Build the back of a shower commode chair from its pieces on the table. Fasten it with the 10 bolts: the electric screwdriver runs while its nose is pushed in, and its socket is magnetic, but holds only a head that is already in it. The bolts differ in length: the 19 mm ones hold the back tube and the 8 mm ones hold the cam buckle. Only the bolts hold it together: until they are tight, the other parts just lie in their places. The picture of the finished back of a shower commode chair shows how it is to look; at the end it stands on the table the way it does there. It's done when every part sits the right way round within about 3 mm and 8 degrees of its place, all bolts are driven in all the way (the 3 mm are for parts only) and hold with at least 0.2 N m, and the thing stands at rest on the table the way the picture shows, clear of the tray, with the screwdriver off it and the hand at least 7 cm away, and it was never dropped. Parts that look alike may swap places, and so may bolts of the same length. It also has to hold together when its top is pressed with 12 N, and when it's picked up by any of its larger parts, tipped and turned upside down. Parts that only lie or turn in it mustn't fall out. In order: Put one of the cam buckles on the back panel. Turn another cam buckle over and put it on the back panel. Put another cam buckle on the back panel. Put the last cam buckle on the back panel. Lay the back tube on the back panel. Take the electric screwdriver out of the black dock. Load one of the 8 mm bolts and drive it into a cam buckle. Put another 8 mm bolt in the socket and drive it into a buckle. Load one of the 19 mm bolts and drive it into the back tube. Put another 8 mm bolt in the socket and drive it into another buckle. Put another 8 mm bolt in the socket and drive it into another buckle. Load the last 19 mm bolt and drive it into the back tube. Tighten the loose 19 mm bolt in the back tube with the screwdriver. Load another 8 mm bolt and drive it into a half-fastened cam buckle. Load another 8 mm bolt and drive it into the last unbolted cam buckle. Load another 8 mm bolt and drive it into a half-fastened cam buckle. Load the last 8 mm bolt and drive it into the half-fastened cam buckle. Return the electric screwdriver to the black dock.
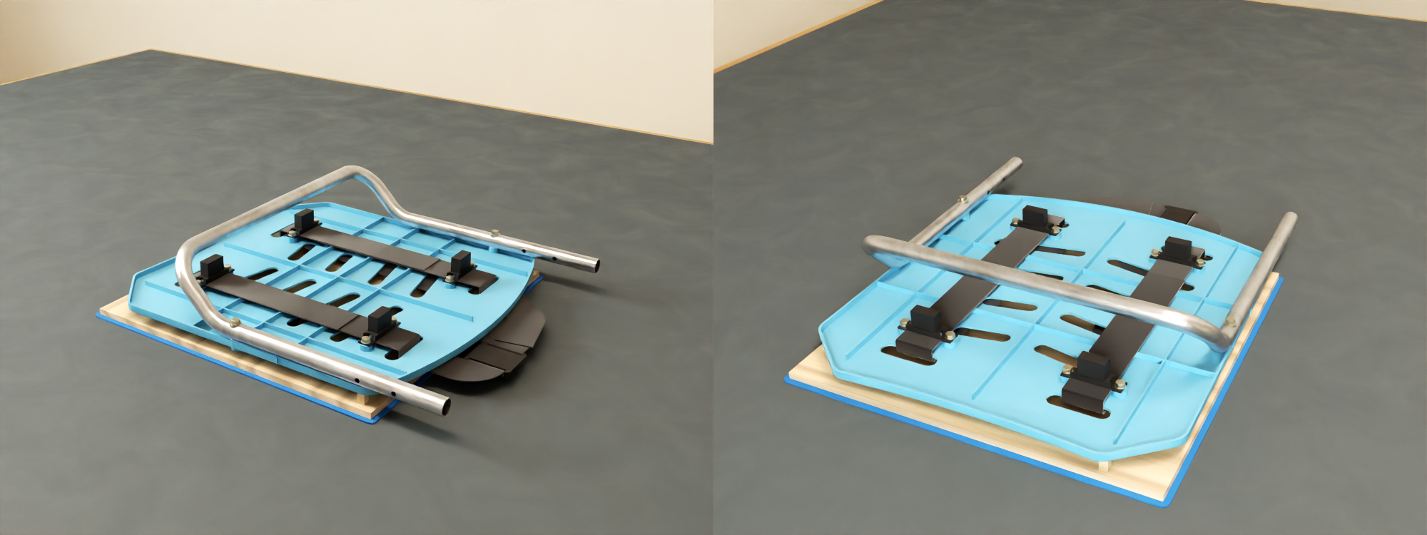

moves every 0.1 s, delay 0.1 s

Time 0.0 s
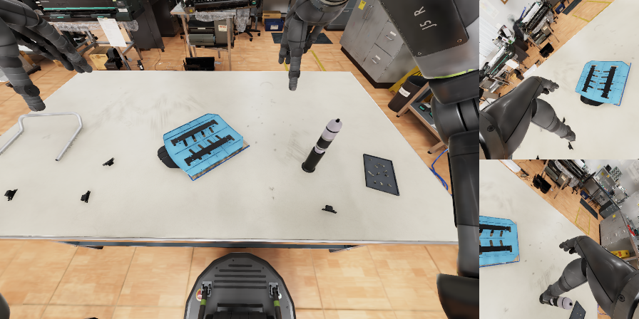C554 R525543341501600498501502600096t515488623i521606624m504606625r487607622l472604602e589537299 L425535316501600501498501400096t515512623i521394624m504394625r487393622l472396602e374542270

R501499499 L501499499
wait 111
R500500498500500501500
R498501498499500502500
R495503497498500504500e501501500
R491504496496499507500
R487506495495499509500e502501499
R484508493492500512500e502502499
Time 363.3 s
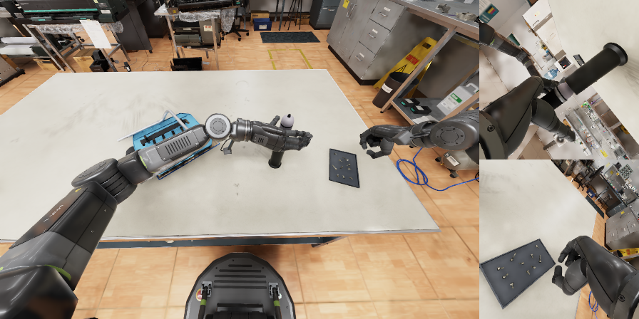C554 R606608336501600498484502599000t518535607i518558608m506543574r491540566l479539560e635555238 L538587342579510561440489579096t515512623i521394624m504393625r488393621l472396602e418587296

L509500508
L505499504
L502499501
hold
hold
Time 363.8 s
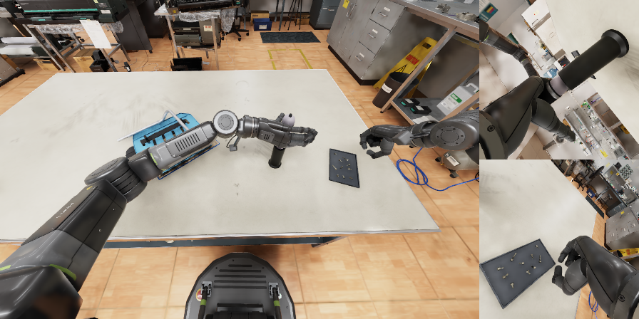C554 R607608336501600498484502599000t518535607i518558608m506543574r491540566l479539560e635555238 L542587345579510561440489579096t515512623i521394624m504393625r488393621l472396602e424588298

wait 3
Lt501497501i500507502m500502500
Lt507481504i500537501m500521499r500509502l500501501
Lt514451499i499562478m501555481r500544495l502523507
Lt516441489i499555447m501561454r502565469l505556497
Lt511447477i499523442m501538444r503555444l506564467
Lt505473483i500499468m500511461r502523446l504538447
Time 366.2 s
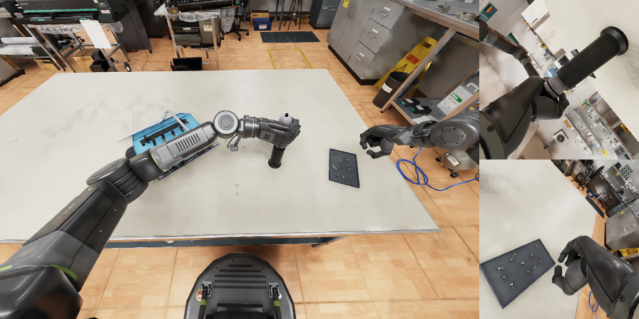C554 R606608336501600498484502599000t518535607i518558608m506543574r491540566l479539560e635555238 L542587346579508561440489579000t535439604i520464572m505464573r491468570l479469568e424588297

hold
Li501490484m500492481r499490479
hold
Ll500489477
Li500490484m500491481r499490479
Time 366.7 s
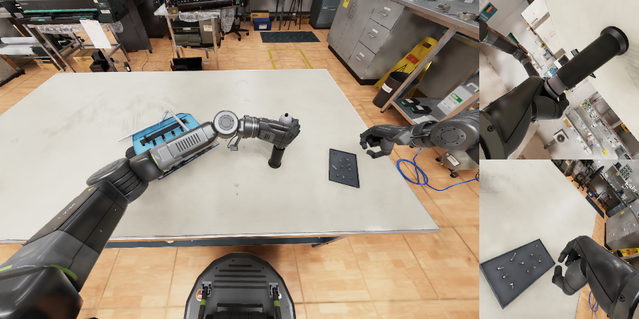C554 R606608336501600498484502599000t518535607i518558608m506543574r491540566l479539560e635555238 L542587346579508561440489579000t535440604i520465572m506465572r491469569l479470568e424588297

Lr499490478l500489476
Lm500491481
Li500489484
Lr499489478
hold
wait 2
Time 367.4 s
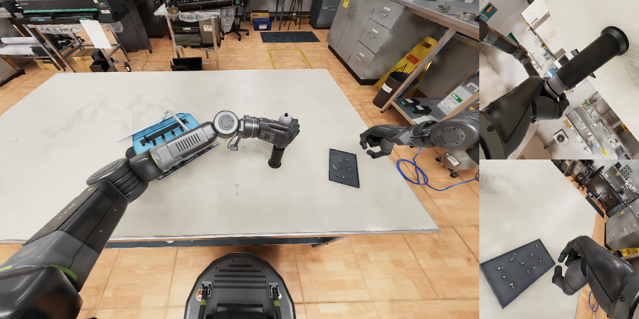C554 R606608336501600498484502599000t518535607i518558608m506543574r491540566l479539560e635555238 L542587346579508561440489579000t535440605i520465571m505466571r491470568l479471567e424588297

Lm499491481
hold
hold
hold
Ll499488477
hold
hold
hold
Ll499488477
Li500489485
Ll498489477
hold
hold
hold
Lr499489478
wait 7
Li500488485
hold
hold
hold
hold
hold
Lr498489478
hold
hold
hold
Lm499490482
Li501488486r499489478
hold
hold
hold
hold
hold
Lm500490482
hold
hold
hold
hold
R495500498501496499500
R491504497501490499500
R485509495502482498500
R480512494502476498500
R477515493503472498500 Lr499489478
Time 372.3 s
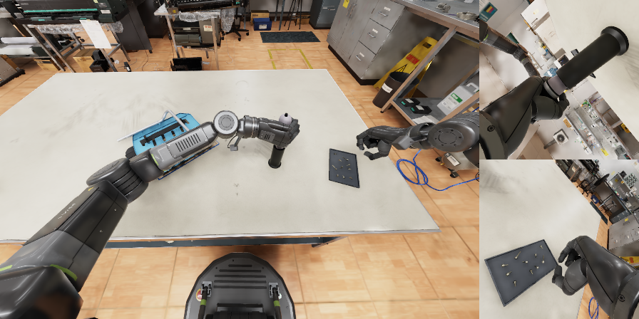C554 R604610335502600499473501596000t518535607i518558608m507543574r491540566l479539560e635556238 L542587346579508561440489579000t535440605i520465571m506466571r491470568l479472567e424588297

R476516493503472498500
R482516495502479499500
R489515496501488499500
R496510498
hold
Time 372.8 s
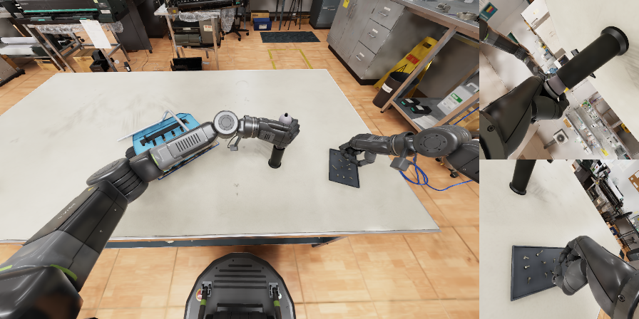C554 R596618333504600504440500580000t518535607i518558608m506543574r491540566l479539560e634558240 L542587346579508561440489579000t535440605i520465571m506466571r491470568l479472567e424588297

R499499499
hold
Lm499490482
hold
hold
hold
hold
Li500488486
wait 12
Lm500490482
hold
hold
hold
hold
hold
hold
hold
hold
Li501488485
R496500497
R492502494500502500500
R487505491500504500500 Lm499490482
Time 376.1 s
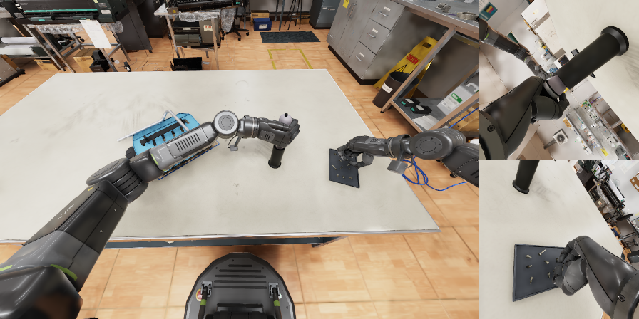C554 R594620332504600504440500580000t518535607i518558608m507543574r491540566l479539560e634558240 L542587346579508561440489579000t535440605i520465571m506466571r491470568l479472567e424588297

R486505490500506500500
R487505491500505500500
R493504494
R497504497
R499504498 Ll499488477
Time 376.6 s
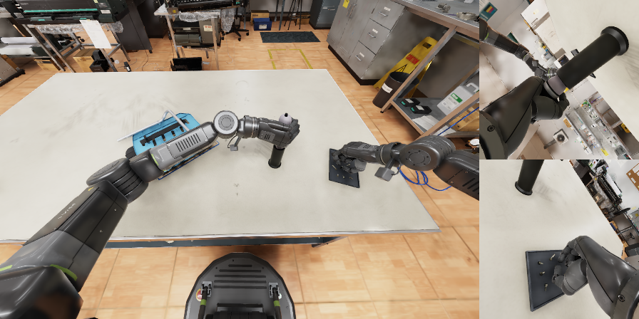C554 R590623329505600503445500583000t518535607i518558608m507543574r491540566l479539560e635558239 L542587346579508561440489579000t535440605i520465571m505466571r491470568l479472567e424588297

R499503499 Li501488486
R499503499 Lr500489478
hold
hold
hold
Ri500500501 Lr499489478
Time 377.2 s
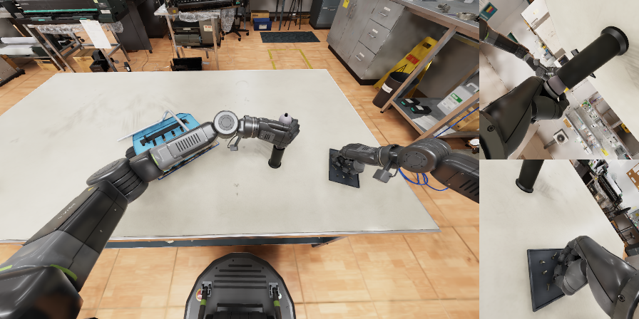C554 R591624329504600503445500583000t518536606i519558608m506543574r491540566l479539560e635559239 L542587346579508561440489579000t535440605i519465571m505466571r491470568l479472567e424588297

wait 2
Li500488486
Ri500501501
hold
Rt500504500i500496500 Lr499489478
Ri500495500
Lm500490482
Rt500503500i501496500
Rt500503500i500497500 Lr498489478
R499497499t500499500i500499500
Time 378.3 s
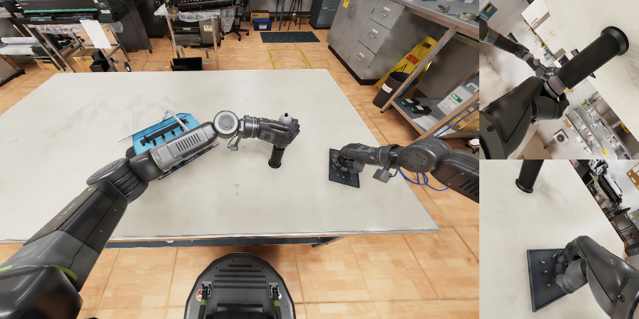C554 R590624329504600503445500583000t518539606i519553608m507543574r491540566l479539560e635559239 L542587346579508561440489579000t535440605i519465571m506466571r491470568l479472567e424588297

R499495499t500501498i500498498m500500499r499501499l500500499
R499493499t501503498i501497498m500500497r500500497l501500497 Ll498488478
R498492499i501496498r500500497
Rm500500497r500500497l501501497
R499496499t500503498m500500497r500500497l500500497 Lm499490482
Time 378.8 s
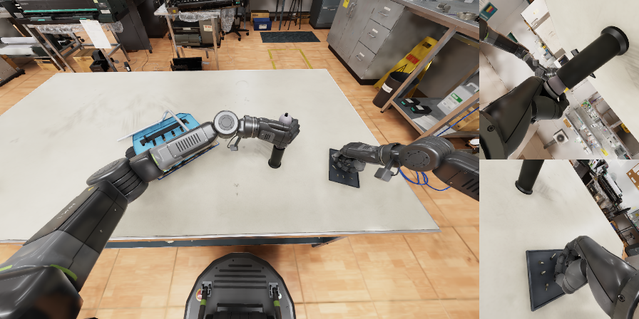C554 R590623329504600503445500583000t518540606i519552608m507543571r490540563l479539557e635558239 L542587346579508561440489579000t535440605i519465571m506466571r491470568l479472567e424588297

Rm500500497r500500497l500500498 Lr499489478
Rm500500497l500500498
Rm500500497r500501498l500501498
Rm500500497
Rm500501498l500501499
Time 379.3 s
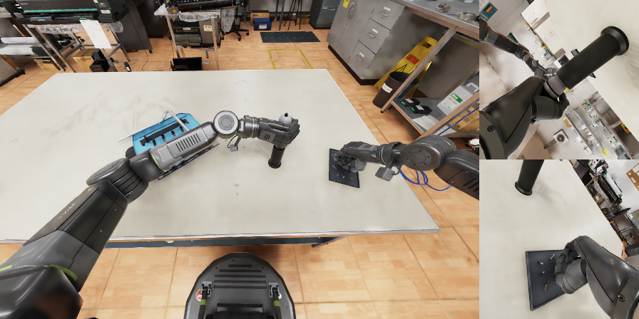C554 R590622329505600503445500583000t518539606i519552608m507543567r490540559l479540554e635558239 L542587346579508561440489579000t535440605i519465571m505466571r491470568l479472567e424588297

Rr499501499l500501499
Rm500501499
Rr500501499
Rr500501499
Ll499488477
Li501488486
hold
Lm500490482
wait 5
Lr499489478
hold
hold
Lm499490482
hold
R499497499501500500500 L497497497
R499494499502498500500 L497493497
R497488499503496499500t500503499 L497487497
R492476501504492499500 L497480497e496483508
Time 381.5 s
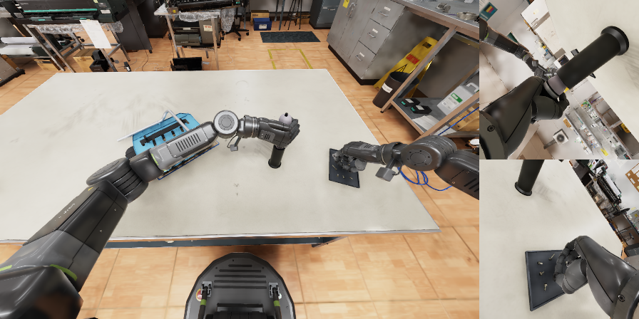C554 R590621329504600505444499583000t518539606i519552608m507545564r490542557l478541552e635558238 L542587346579508561440489579000t535440605i520465571m505466571r491470568l479472567e424587298

R487465504506489499500e500493502 L498475498
R482457508508486500500 L499473499499500501500
R479454510509486500500 L500473499
R478453511509485500500 L499476499
R476451512509484499500 L499475500
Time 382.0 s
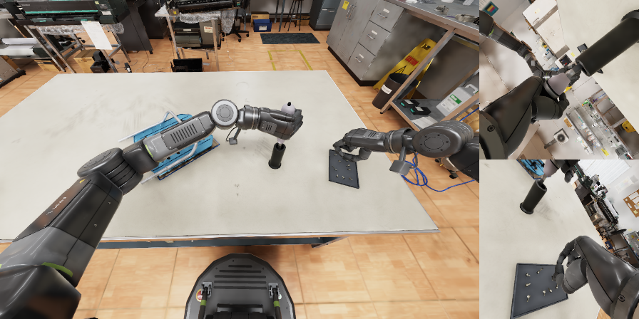C554 R585607333504599515431492571000t518540606i519552608m507545564r490542557l478541552e635556240 L542578346579509561440489579000t535440605i520465571m505466571r491470568l479472567e423581301

R473454511510482499500 L498474500e499483508
R468460509512480499500e495501520 L498473499499499501500l498488478
R464468507514477499500 L494473499496498502500
R460477505515475499500 L489473499493495504500
R458488502515473499500 L481479499487491506500e480457504
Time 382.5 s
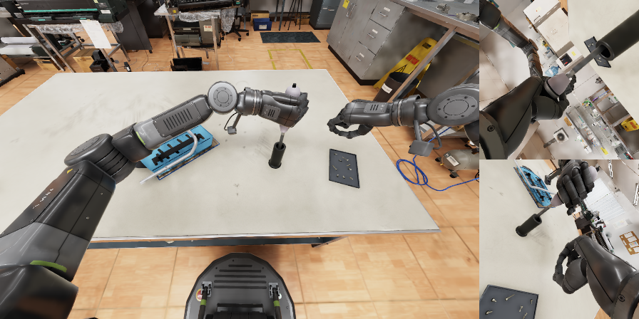C554 R570586340497594535410482541000t518540606i519552608m507545564r490542557l478541552e632557250 L541565346577512562439490578000t535440605i520465571m505466571r491470568l479472567e421569304

R455495500516472499500 L473484501483487508500
R454498498516472499500e490512522 L466491505479484510500e472442496
R453500495516473499500 L461496508478482509500
R451501492517472499500 L456500512479479508500e474450487
R450505489516472499500 L454505515481478506500e476460485
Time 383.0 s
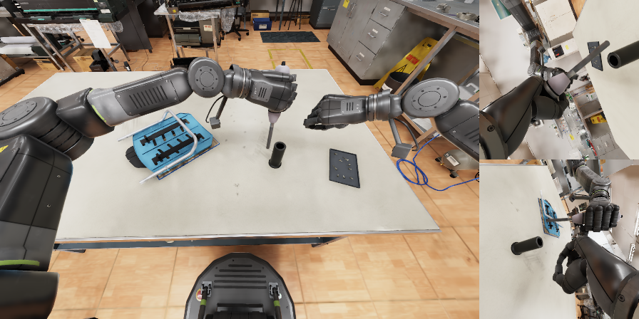C554 R551584340481584551402479497000t518540606i519552608m507545564r490542557l478541552e629561258 L528561348561537570425501566000t535440605i520465571m505466571r491470568l479472567e411549302

R451509486515473499500 L454508520485479504500
R453514483515475499500 L456511521488479501500e481476485
R455521480513478500500 L455515521492479499500
R460525479512481500500 L457517517496480498500
R467523480509485500500 L464517509499483498500e479513489
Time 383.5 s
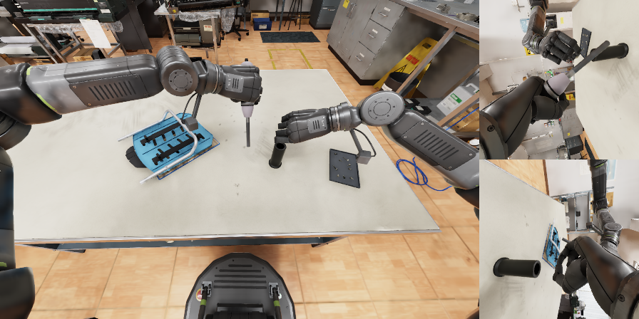C554 R525590334456569557414488450000t518540606i519552608m507545564r490542557l478541552e620572269 L504567358532556577406510532000t535440605i520465571m505466571r491470568l479472567e398534293

R474521482507487499500e490513508 L471517501501486497500r499488478
R478519484506489499500 L475517497502487496500e480553491
R476521483507489499500 L476519491505486495500m500490483
R474524482507488500500 L476524484507485495500l499488478
R474524482507488500500 L478525478509485495500
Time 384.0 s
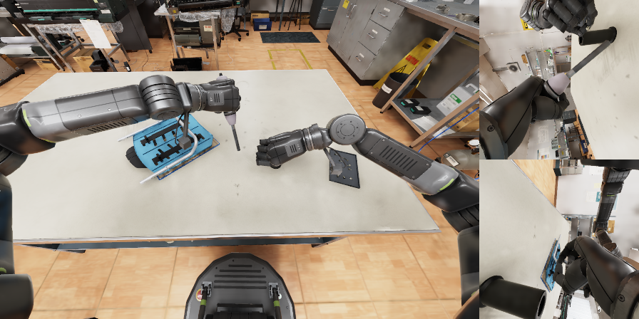C554 R514600327446563556425495434000t518540606i519552608m507545564r490542557l478541552e617577272 L492576359518553583402514512000t535440605i520465571m505466571r491470568l479472567e390551290

R477520484506489500500 L483525477509487495500
R483514488505492499500 L491522480508491496500
R491508493 L498518486505495498500
Ri500496497 L502512492
hold
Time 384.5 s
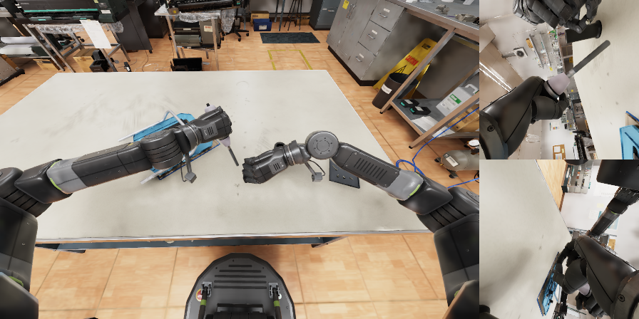C554 R504608321439559552436502423000t518540606i519552608m507545564r490542557l478541552e612584275 L485588350505541591402521496000t535440605i520465571m506466571r491470568l479472567e386575280

L502501498499500500500
Lr499488479
Lm499490483
hold
Lr498488479
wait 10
L500497499
L501492498
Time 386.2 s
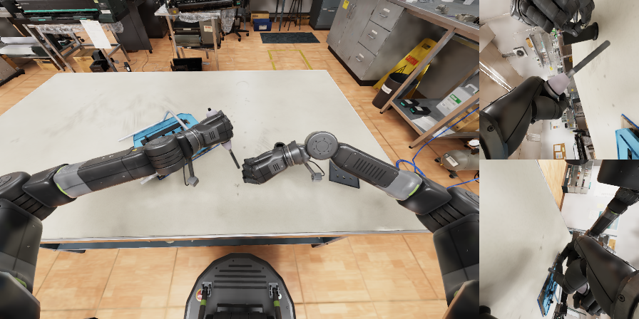C554 R504609321439559552436502423000t518540606i519552608m507545564r490542557l478541552e612584275 L485589350505541591402521496000t535440605i520465571m505466571r491470568l479472567e387577280

L502486497
L503480496l498488478
L504479496499500501500
L505478495
L507482494
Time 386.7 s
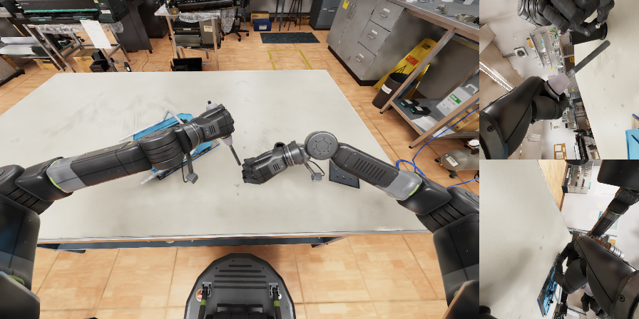C554 R504609321439559552436502423000t518540606i519552608m507545564r490542557l478541552e612584275 L487582349505541591402520496000t535440605i520465571m505466571r491470568l479472567e387572283

L509486492r499488480
L510491491
L508494492
L506495494500500500500l499488478
Lm500490483
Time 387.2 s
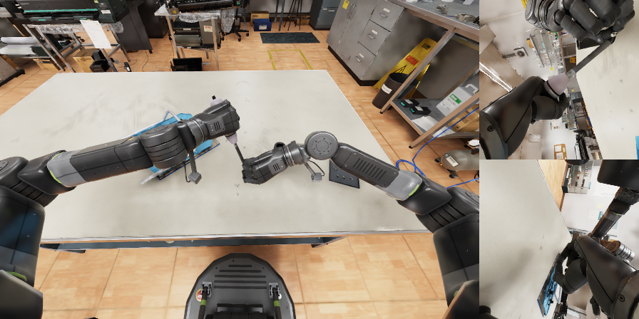C554 R504609321439559552436502423000t518540606i519552608m507545564r490542557l478541552e612584275 L490578346505541591402520496000t535440605i520465571m505466571r491470568l479472566e390571286

L501498497
hold
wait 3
Ri501496497
hold
hold
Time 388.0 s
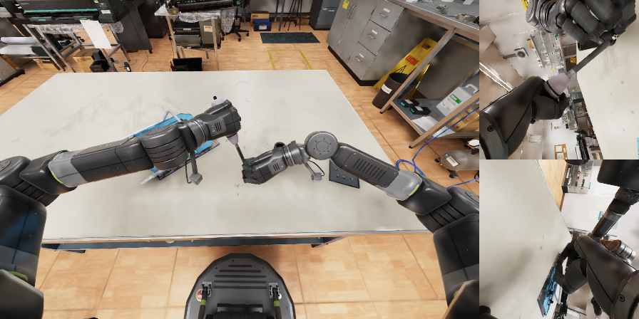C554 R504609321439559552436502423000t518540606i519552608m507545564r490542557l478541552e612584275 L491578345505541591402520496000t535440605i520465571m506466571r491470568l479472567e390572286

Lm499490483
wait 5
L501499499
L502501498i500489485
L503503497
R500498499 L502504497r498488480
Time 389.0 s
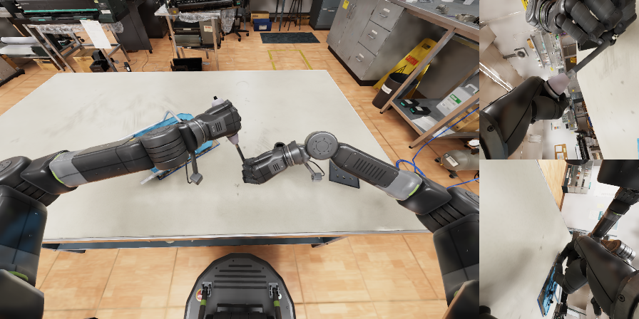C554 R504609321439559552436502423000t518540606i519552608m507545564r490542557l478541552e612584275 L491578345505541591402520496000t535440605i519465571m505466571r491470568l479472566e391572286

L502503497
L501502497
L501501498
L501500498
L501500499
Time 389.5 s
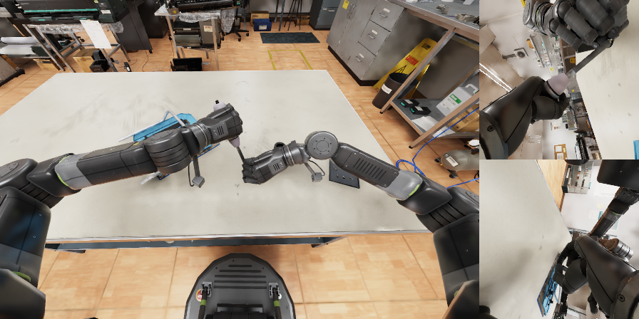C554 R504608321439559552436502423000t518540606i519552608m507545564r490542557l478541552e612584275 L492580345505541591402520496000t535440605i519465571m505466571r491470568l479472566e391574286

Lm500490483
Li501488486
hold
hold
hold
hold
Lr499488481
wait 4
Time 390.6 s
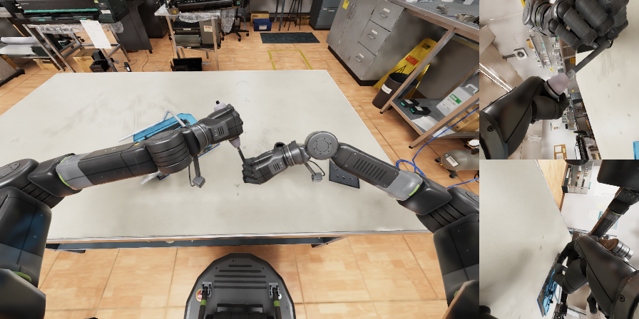C554 R504608321439559552436502423000t518539606i519552607m507545564r490542557l478541552e612584275 L492581345505541591402520496000t535440605i519465571m506466571r491470568l479472566e391574286

Rt500506497i501494495m500500501r500500501l500500501
Rt501513493i503488491 L499499498
Rt502520487i504482485 L499500498499501500500
Rt503520486i505481484m500500499r500501499l501500499 L500503500497501500500
Rt503521486i505480484 L501507502495502499500l498488479
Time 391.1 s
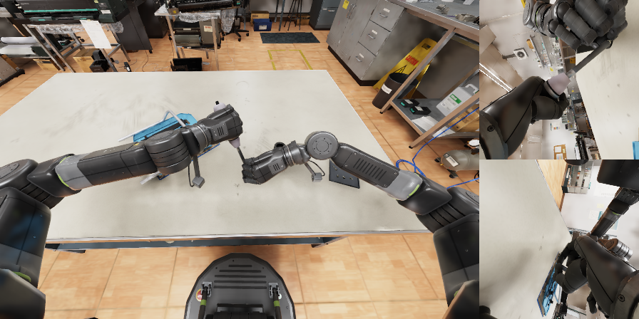C554 R504608321439559552436502423000t519540606i519552608m507545565r490542558l478541553e612584275 L492581344505541591402521496000t535440605i519465571m506466571r491470568l479472566e391574286

Rm500500498r500501498l500501498 L502510503494502498500e499498501
L502511502494502498500
Rt501520485i505480483 L502509500
R499496500 L503506498i502489485
Lm499490483
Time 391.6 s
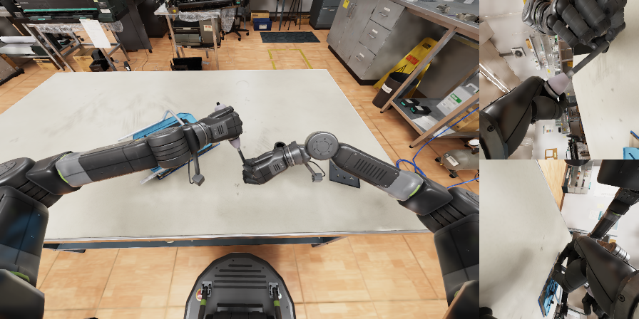C554 R504609320439559552436502423000t521541607i519552608m507545563r490543556l478542551e612584274 L493585346509548587403523497000t535440605i520465571m506466571r491470568l479472566e391573286

L502503496
Rt500519486
Ll499488479
Lr499488480
hold
Li501489486
Rt499519486
L501501498
L501500500499501500500m500490483
Ri505480482 L500499502497502500500
L500500504495502499500
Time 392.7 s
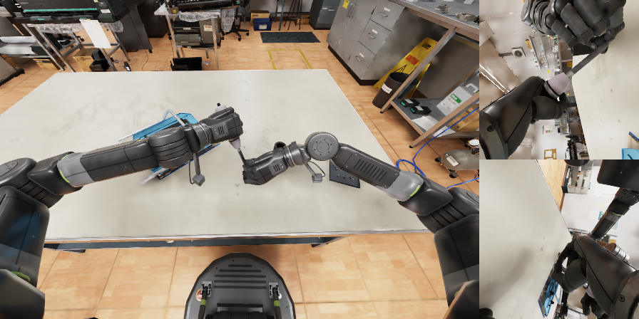C554 R504609320439559552436502423000t521541606i519552608m507545563r490543556l478542551e612584274 L493585346509549587403523497000t535440604i520465571m505466571r491470568l479472567e391573286

L500501504495502499500
L501502504495502499500
L502503503495503499500i500488486
L502504501495502499500
Rt499519487 L503505499r498488480
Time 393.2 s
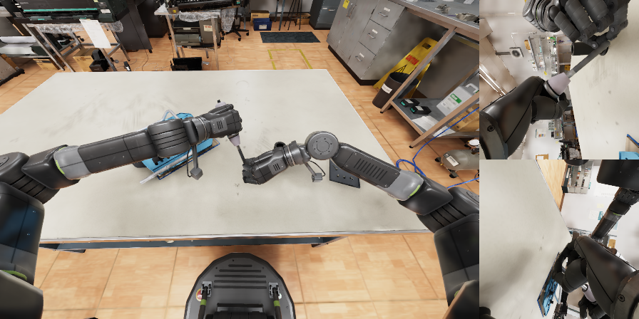C554 R504608320439559552436502423000t521541606i519552608m507545563r490543556l478542551e612584274 L493586349513556582403524499000t535440604i520465571m506466571r491470568l479472567e390569287

L503506496498501500500
L504506495
L503505495
R499497501t498518487
L502502496i501489485
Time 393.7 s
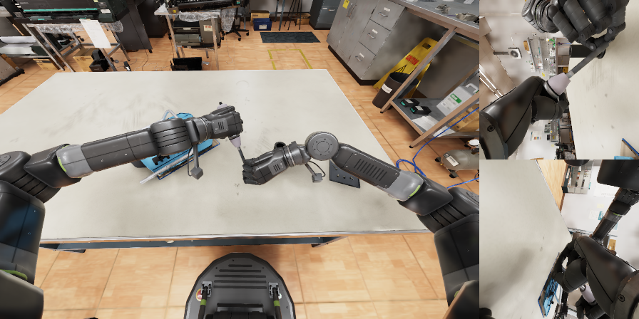C554 R504609320439559552436502423000t520542606i519552608m507545563r490543556l478542551e612584274 L494589349515558580403525500000t535440604i519465571m505466571r491470568l479472566e391569287

Rt501519485i504481485 Lt499496498
hold
hold
Rt501517488i504484488
Rt500517488 Lt500497498i502489485r499488480
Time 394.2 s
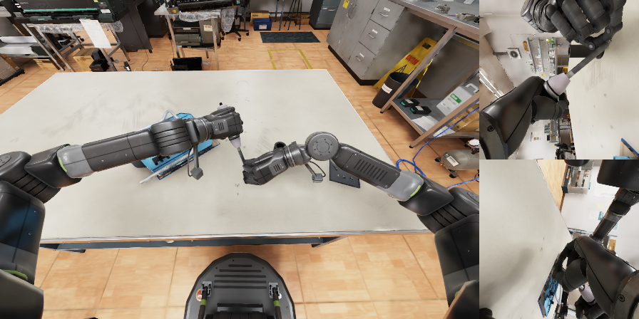C554 R504609320439559552436502423000t520543606i520550607m507545563r490543556l478542551e612584274 L494589349515558580403524500000t535439604i519465571m505466571r491470568l479472566e391569287

Rt500516488m500500501l500499501 L501499496
Rt500512492i503489492m500500502r500499502l501499502 L500496498
Rt498502497i500498497m500499507r500499504l501499503 L498492499
Rt497494500i499506500m499499509r500497507l501497505 L498489499501499500500t499497499
Rt497493501i499507501r500498507l501498506 L497487498503498500500
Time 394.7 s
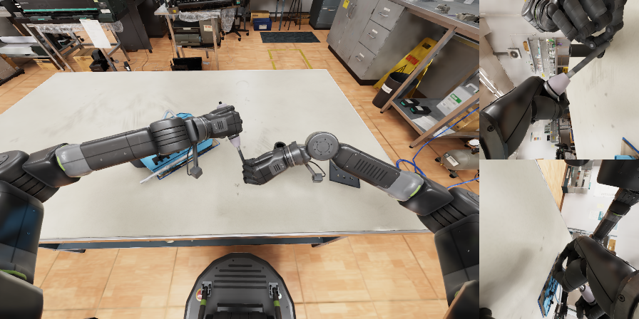C554 R504608320439559552436502423000t520543606i519551607m507544566r490542558l478541553e612584274 L494588349515558580403524500000t536439604i520465571m506466571r491470568l479472566e390568287

Rt498494501i499506502m500500505l500499505 L497484497505496501500
Ri499504502 L495483496505494503500
Ri500501500r500500502 L493482495504490506500
Rr500500501 L489481494502484509500
L488479492502480511500i501489486e517486517
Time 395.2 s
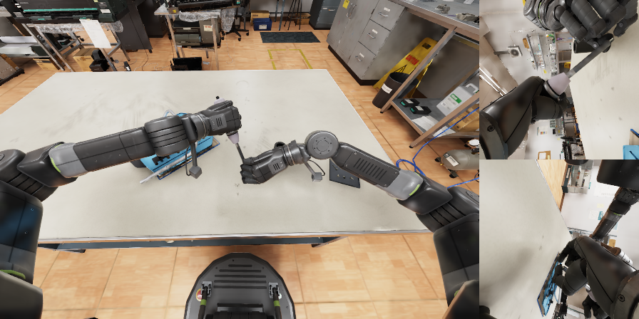C554 R504608320439559552436502423000t517536606i518558608m507543574r490540566l479539559e612584275 L491582348504553585402519493000t536440605i520465571m506466571r491470568l479472566e392567289

L487477489503478511500
L487476487503477510500
L488478487502478509500
L492485490500484506500
hold
